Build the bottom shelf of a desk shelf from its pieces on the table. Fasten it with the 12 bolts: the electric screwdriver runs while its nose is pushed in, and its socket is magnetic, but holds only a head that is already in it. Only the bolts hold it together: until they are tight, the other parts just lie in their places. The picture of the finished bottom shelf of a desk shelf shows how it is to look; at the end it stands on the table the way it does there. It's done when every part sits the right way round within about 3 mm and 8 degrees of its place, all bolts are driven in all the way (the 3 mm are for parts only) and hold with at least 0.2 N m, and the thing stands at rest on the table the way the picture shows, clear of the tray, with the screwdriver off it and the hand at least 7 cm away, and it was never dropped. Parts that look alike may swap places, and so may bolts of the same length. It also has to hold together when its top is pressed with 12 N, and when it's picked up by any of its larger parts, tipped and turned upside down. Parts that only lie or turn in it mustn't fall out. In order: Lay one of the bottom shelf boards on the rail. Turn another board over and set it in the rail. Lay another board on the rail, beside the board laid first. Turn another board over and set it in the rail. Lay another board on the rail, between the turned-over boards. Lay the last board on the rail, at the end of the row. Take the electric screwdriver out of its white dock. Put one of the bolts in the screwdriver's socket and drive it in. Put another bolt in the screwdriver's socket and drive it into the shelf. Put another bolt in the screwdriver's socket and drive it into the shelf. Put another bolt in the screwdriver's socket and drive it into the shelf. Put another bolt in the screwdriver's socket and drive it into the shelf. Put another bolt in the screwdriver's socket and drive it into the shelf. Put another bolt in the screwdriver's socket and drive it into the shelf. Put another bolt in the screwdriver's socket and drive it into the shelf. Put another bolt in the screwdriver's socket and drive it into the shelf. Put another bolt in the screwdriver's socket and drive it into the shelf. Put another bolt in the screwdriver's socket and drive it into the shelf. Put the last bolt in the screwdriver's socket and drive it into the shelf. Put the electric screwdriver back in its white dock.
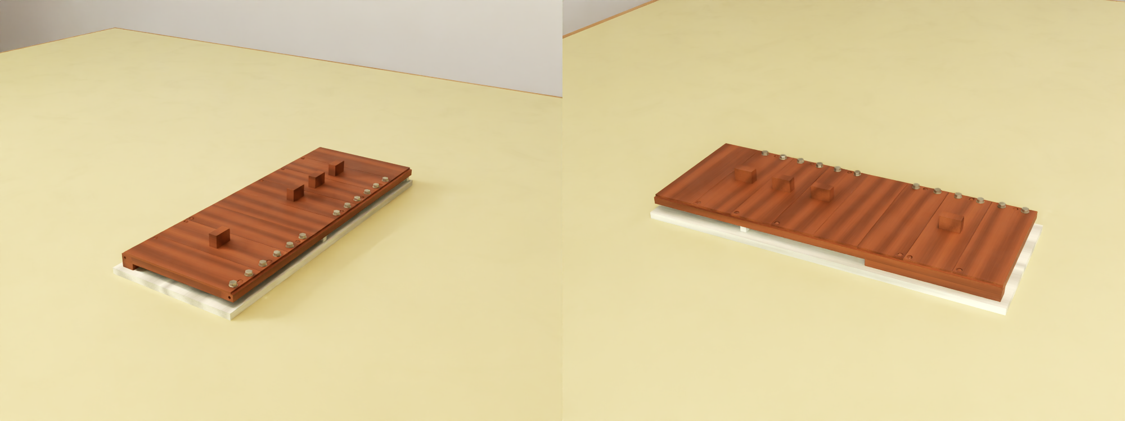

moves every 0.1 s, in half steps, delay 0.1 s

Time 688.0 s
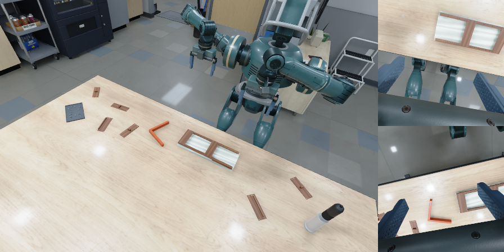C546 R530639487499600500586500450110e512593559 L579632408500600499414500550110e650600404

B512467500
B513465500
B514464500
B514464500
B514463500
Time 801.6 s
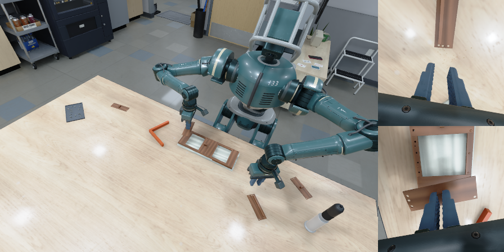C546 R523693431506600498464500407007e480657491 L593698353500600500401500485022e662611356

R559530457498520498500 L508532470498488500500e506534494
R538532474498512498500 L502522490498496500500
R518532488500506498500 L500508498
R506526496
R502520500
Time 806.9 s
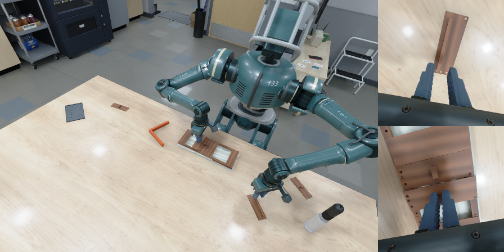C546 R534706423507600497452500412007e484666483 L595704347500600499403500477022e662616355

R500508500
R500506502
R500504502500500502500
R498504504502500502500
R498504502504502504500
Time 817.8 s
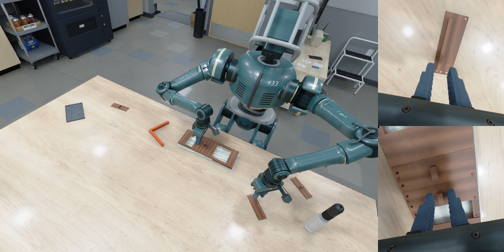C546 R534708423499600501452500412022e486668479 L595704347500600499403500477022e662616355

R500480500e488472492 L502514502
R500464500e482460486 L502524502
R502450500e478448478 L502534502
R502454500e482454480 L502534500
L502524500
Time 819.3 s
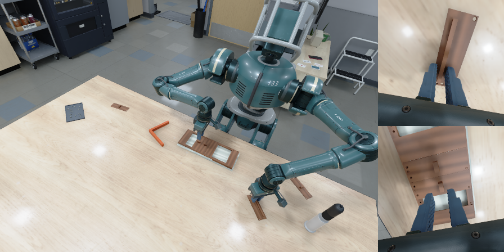C546 R534698423500600500452500412022e481657475 L596714347500600499403500477006e660621354

hold
hold
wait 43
R500500500500500500528 L500498500
R500496496496504496500 L500490500
R500490490492508488500 L498478502500498500500
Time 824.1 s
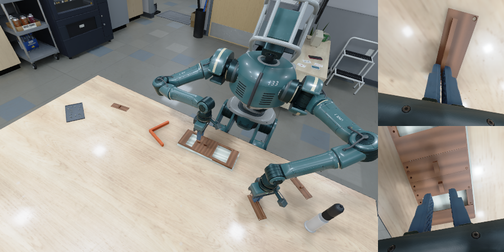C546 R534698423501600499451500413035e481657475 L596713347500600499403500477005e661620355

R502480484488514476500 L494458506504494504500
R504470478484520466500 L486446512508484512500
R506460474483526458500 L474444520516470522500
R506454468483528452500 L466450530526460530500
R504452464483528446500 L462450534532456532500
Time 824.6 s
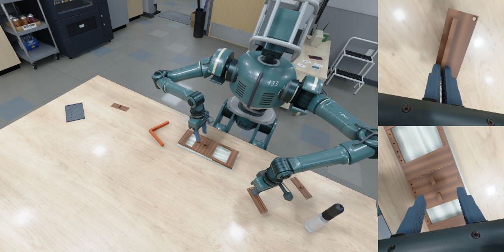C546 R536689417532593482436507424050e479654489 L590700352484598509411489456005e669618356

R504452464485528444500 L462450536536454532500
R502448464489528444500 L460446538538454530500
R502446466491524444500 L458446537540458528500
R502446466491522440500 L458444535544460527500
R502444466493520440500 L458442533548462525500
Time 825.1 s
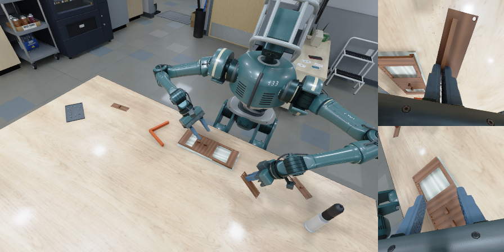C546 R536674407568563462431537438050e479653500 L579685362450582529440491420005e678622359

R502442466495516440500 L460444532550464523500
R502442468497512438500 L462444532552468523500e516516504
R500444472499510440500 L464442532554470521500
R502448472499508444500 L462440532556474519500
R512458472499504452500 L464442532558478519500
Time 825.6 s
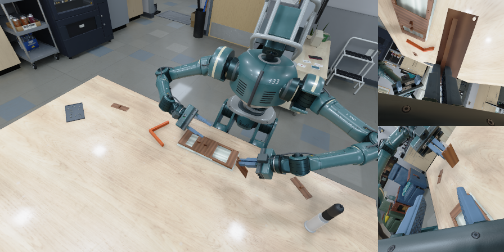C546 R536660400585522452450567444050e482658501 L569671370428555542464522409005e682625360

R524466468498502462500 L464438532560480519500
R538478468500502478500 L466438532560484517500
R546492471500500490500 L466440532560488515500
R546498473500500496500 L470446528556492515500
R538502476 L478456522548494513500
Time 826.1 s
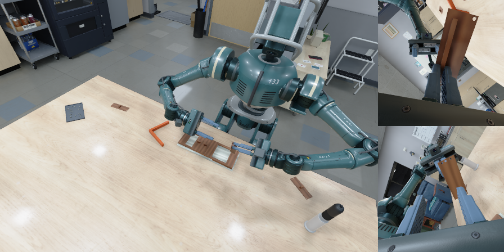C546 R547654390587501450468577444050e487668491 L559653379415513550470566432005e680637360

R528502484 L486470516534498508500
R518500490 L490480510520500504500
R508500496 L494492504508500502500
hold
hold
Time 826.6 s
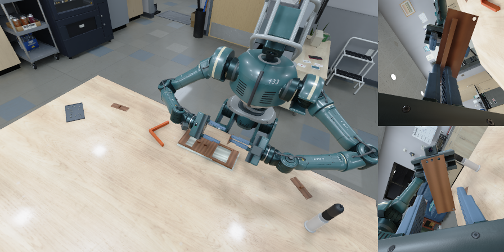C546 R551654388587501450468577445050e487670488 L556648381414500550468576444005e679641360

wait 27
R504500498
R510500496
R516500492498500500500
R524502486498500498500
R526502486
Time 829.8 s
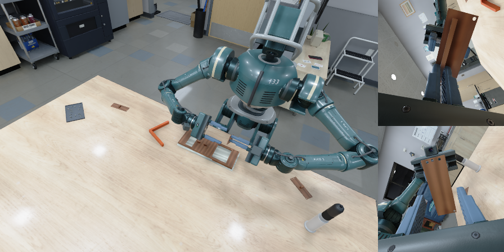C546 R553654387587500450468576444050e488671485 L556648381414501550468576444005e679642360

R522500488
R516500492
R510500494
R506500496
R504500498
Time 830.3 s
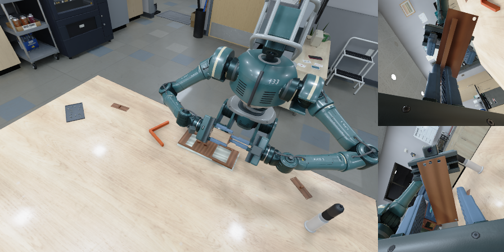C546 R558654384587499450468576444050e489672482 L556648381414501550468576444005e679642360

hold
R502500498
R502500498500500500485
R500500500
hold
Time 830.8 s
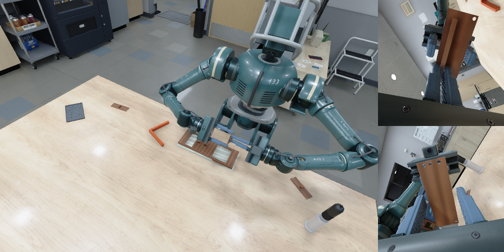C546 R559654384587500450468577444040e489672481 L556648381414501550468576444005e679642360

hold
hold
R500500500500500500496
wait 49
L502498500500500500518
hold
L500500500
hold
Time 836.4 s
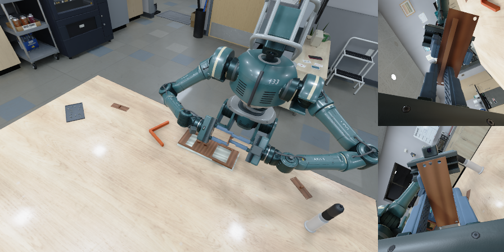C546 R559654384587499450468576444038e489672481 L557648381414501550468576444021e679641360

L502500498
L510500494
L522500488
R496500502 L542500479
R492502506498500504500 L560502467500500498505
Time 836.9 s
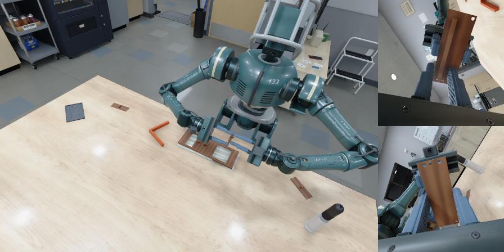C546 R559654384587499450468577444038e489672482 L560648380414501550468576444023e683641362

R488506512494500512500 L574510465496500492500
R488514516488500524500 L582524469490500484500
R494526518480498540500 L586542479482500472497
R502536516473496554500 L588556487478500462500
R506538516473492558500 L588562493477500458500
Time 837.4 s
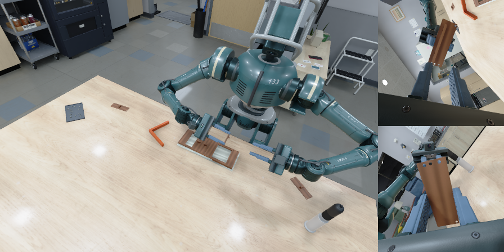C546 R557659388586514450453560435038e486667485 L582655372415519549480575436025e700633371

R506536516473488558500 L588562493477500456500
R506536516473484558500 L590562491477500456500
R504536516475482556500 L590562489477502456500
R504536518477478556500 L590560491475502456500
R504538518477476556500 L590560493475500456500
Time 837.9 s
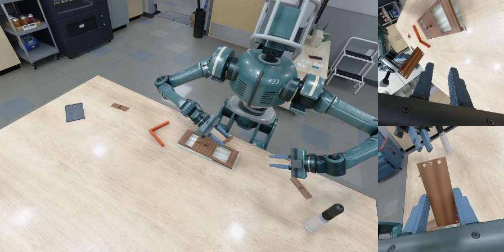C546 R558669392576546454443511418038e482660482 L606672369431561540508561421025e711629382

R504536516479472554500 L590558493475500456500
R504534516483470554500 L590556493477500456500
R502534516485468552500 L592554493477500456500
R504534518485464552500 L596552491475500456500
R504534520487460550500 L596550489475500456500
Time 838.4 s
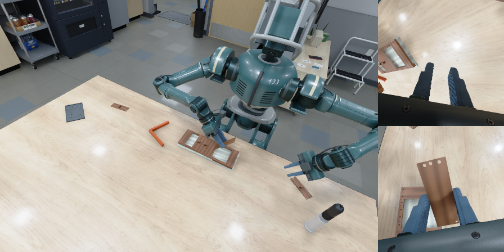C546 R559678397557573462473473408038e482656474 L632687368463590521529533410025e718627392

R504534520491458548500 L594550489477500458500
R502534520495458548500 L594552491477500458500e514502526
R502532518497456546500e511480446 L582548495478500464500
R500530516499454544500 L550538497488500478500e504502508
R500530516501452544500 L522530498496500490500
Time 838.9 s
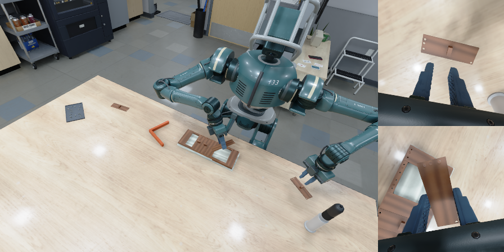C546 R560687402533591475526466410038e484652460 L655700365498600501536502407025e721627398

R500530518505450542500
R500526520508450540500
R502528520512450536500 L498500500
R502528516514450534500
R502530514516456530500
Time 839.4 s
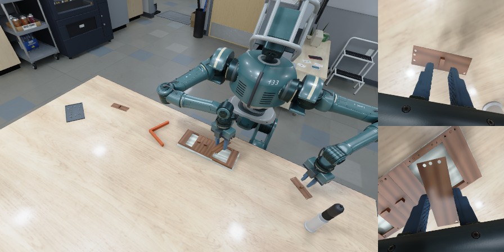C546 R560695407507599489570488430038e490649448 L657703365500600500536500407025e721627397

R500530512514464524500
R498534508508478514500 L500500500
R498534504504490506500
R500526504
R502514502
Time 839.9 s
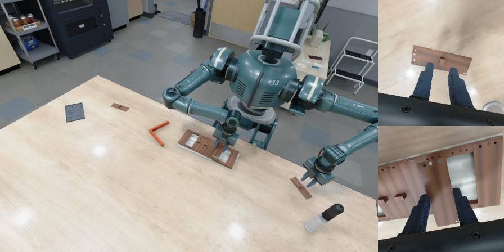C546 R560704409490599499587509452038e496649440 L657703365500600500536500407025e721627397

hold
R500502500
hold
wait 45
R500502500
R500506500
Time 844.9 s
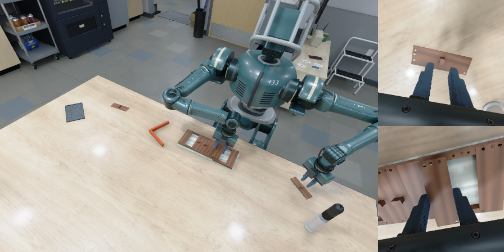C546 R560706410490599499587508452038e496650440 L657703365500600500536500407025e721627397

R500508500500500502500
R500510500
R500510500502500502500
R500508500
hold
